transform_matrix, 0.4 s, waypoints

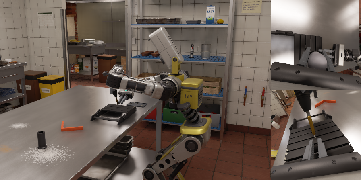R 470 -41 66, 4 88 -47, 100 -5 0, 13. L 481 45 176, 41 -41 -81, -16 -91 38, 34. Base. Camera -442 1716 653, 40 -89 -24, -91 -41 -1
right matrix: 0.023 0.999 0.042 0.470 0.469 -0.048 0.882 -0.041 0.883 0.000 -0.469 0.066; gripper: 0.013
left matrix: 0.898 -0.162 0.409 0.481 0.022 -0.911 -0.411 0.045 0.439 0.378 -0.815 0.176; gripper: 0.034
base: 0.000 0.000 0.000

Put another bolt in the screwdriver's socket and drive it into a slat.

right matrix: 0.230 0.972 0.049 0.445 0.643 -0.190 0.742 -0.133 0.730 -0.139 -0.669 0.080; gripper: 0.009
left matrix: 0.896 -0.163 0.413 0.423 -0.071 -0.971 -0.228 0.017 0.438 0.175 -0.882 0.186; gripper: 0.024
